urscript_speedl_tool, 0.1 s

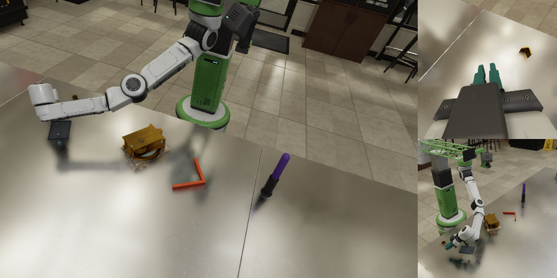R -595 776 960, -36 64 68, 88 0 47, 13. Base. Camera 846, 12 68 73, 99 -17 0

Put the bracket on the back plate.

speedl(in_tool([0.000, 0.000, 0.000, 0.00, 0.00, 0.00]), a=5)
rq_move(219)
set_base([-0.007, 0.007, 0.00])
